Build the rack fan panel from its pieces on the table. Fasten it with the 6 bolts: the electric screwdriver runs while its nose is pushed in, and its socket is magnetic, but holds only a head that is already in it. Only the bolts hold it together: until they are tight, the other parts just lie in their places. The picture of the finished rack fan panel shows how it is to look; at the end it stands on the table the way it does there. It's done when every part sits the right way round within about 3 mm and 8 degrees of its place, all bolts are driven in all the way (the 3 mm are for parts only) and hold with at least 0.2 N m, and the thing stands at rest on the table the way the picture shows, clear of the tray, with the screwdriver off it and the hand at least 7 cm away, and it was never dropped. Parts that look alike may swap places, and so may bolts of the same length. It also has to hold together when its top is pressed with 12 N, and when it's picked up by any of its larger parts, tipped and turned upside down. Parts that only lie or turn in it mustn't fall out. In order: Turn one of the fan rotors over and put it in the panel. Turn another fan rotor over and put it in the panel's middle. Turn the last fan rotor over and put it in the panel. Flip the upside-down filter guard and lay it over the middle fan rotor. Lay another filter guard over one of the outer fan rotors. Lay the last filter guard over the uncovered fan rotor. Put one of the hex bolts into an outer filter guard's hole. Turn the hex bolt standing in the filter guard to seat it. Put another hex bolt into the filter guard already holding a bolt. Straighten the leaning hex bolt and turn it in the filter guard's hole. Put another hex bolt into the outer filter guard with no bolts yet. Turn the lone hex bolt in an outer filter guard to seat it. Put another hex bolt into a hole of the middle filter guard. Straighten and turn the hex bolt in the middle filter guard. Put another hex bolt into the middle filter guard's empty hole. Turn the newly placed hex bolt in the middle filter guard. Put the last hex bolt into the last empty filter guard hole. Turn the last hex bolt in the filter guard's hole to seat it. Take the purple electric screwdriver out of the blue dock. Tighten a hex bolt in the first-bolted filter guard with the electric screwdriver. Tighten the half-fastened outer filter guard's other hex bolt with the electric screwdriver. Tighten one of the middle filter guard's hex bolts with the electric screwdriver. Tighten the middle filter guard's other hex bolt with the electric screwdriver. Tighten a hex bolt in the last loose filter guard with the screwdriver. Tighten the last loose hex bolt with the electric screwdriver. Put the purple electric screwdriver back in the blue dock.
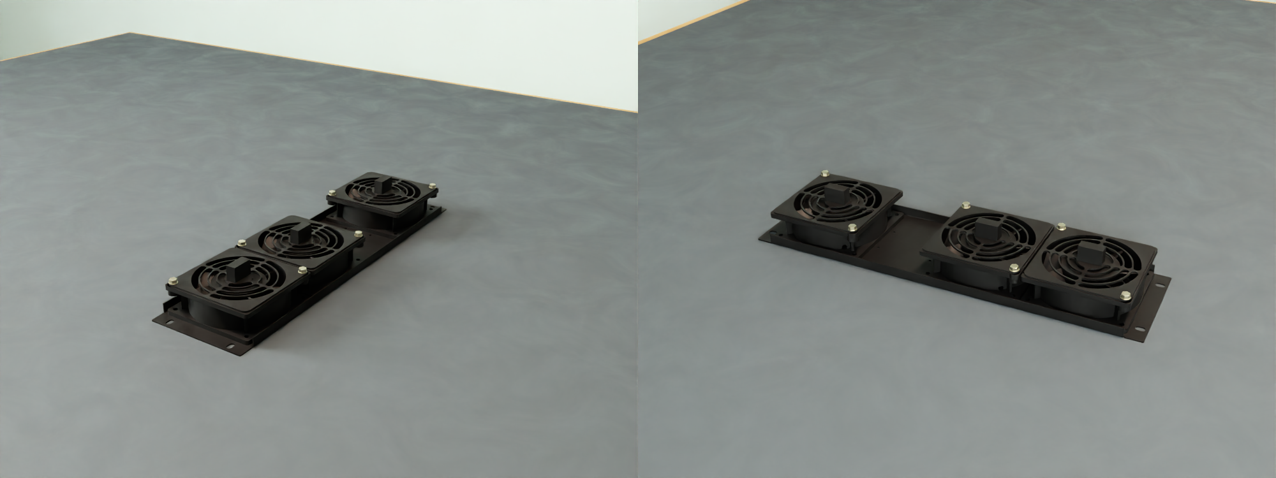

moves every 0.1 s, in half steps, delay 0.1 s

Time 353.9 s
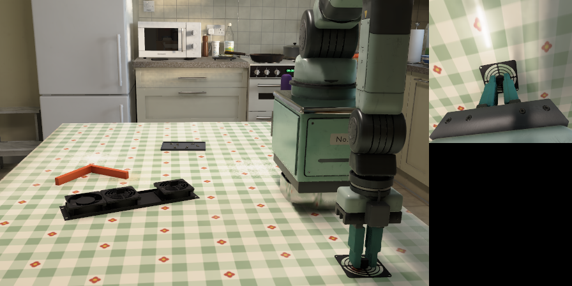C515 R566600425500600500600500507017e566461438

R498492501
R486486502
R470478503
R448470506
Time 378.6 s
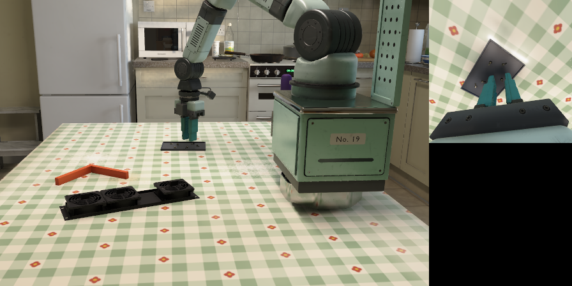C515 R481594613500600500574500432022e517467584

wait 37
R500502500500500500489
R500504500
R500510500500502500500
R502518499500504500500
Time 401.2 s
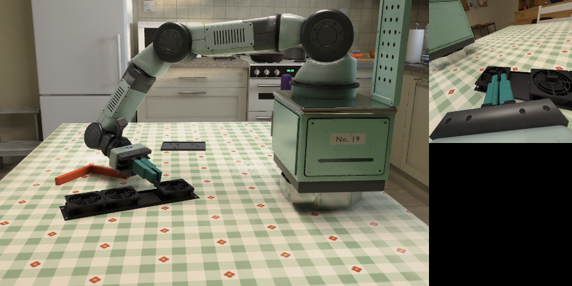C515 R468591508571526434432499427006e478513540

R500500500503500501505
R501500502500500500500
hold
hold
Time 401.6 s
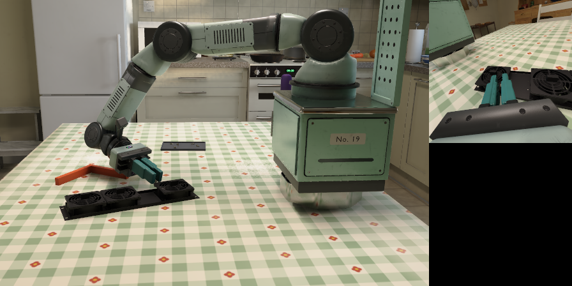C515 R468591508571527435432500427011e478512540

R499496498
R500492500
R500488500
R500488500500500500515
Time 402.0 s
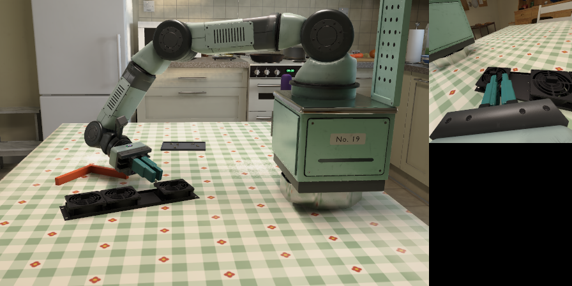C515 R468589508571527435432500427011e478511540

R500490500
R500492500
hold
hold
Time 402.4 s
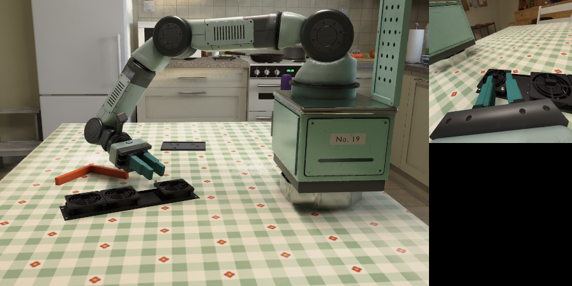C515 R468588508571527434432500427026e477509540

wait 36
R500500500500500500503
R498498501498496510500
R498498501495492522500
R500498500491486542496
R501498502485476562500
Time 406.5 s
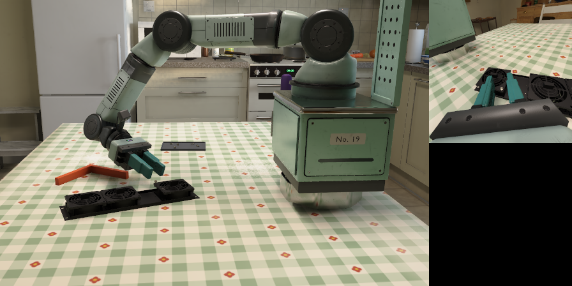C515 R468588508570533436436490424029e477506540

R499498503482466575500
R496498502482460579506
R496498502483454578500
R496500502489448576500e526412508
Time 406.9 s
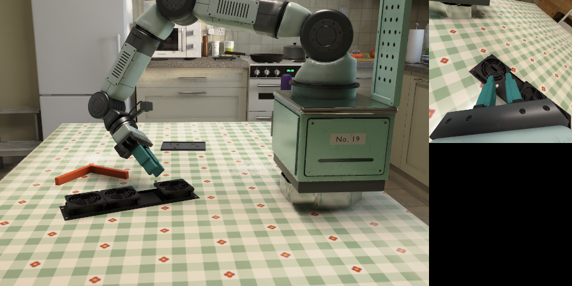C515 R467587508557564449480450416024e481483542

R497502503492440574500
R497502503495436571500
R498504501500432566500
R498504501504428562500
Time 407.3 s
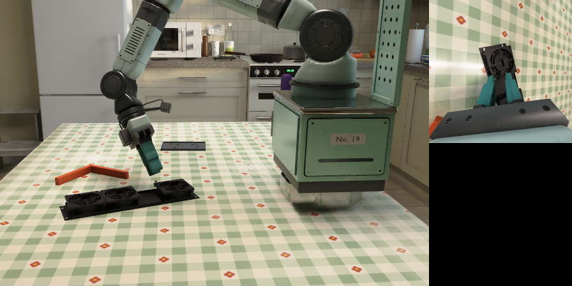C515 R467588509539585465537451421024e485471542

R498506501510428555500
R496506502512428550500
R496506502514422544500
R498508501516414539500
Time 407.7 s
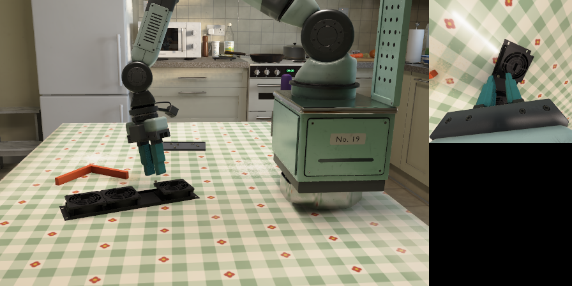C515 R466589509512599489591484461024e490457531

R500506500513410529500
R500502500508406518500
R498502501504400509500
R498500501502400504500
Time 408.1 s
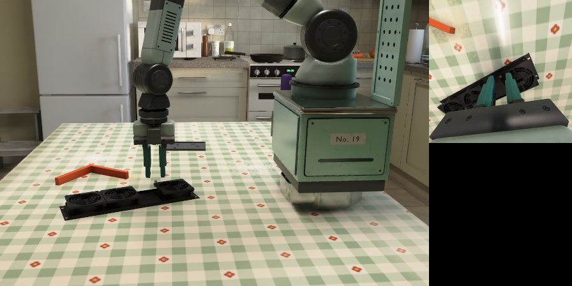C515 R466590509500600499598500520024e490455522

R500500500501402502500
R500500500500406500500
R500500500500426500500
R500500500500450500500
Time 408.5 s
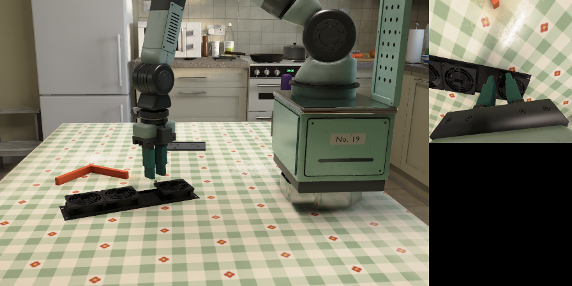C515 R466590509500600499562500579024e490456527

R502500499500472500500
R500500500500490500500
hold
hold
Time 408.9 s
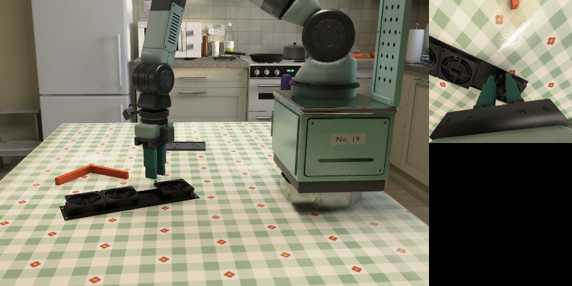C515 R466590509500600500546500589024e490456530

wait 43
R500502500500500500488
hold
R500504500
R501508502
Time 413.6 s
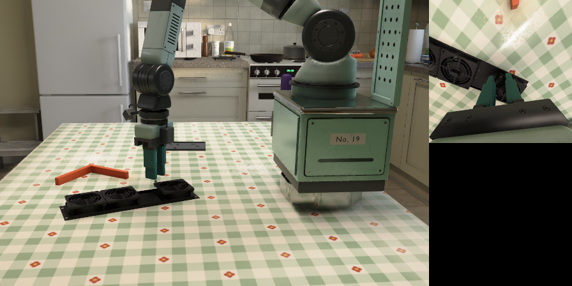C515 R466590509500600500546500589023e490456530

R501510502
R500510500
R500508500
R500508500
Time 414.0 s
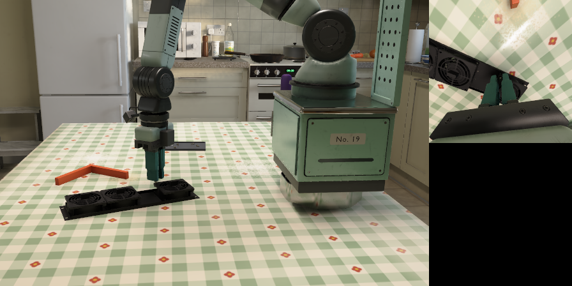C515 R466592509500600499546500589012e489458529

R500506500500500500488
hold
hold
hold
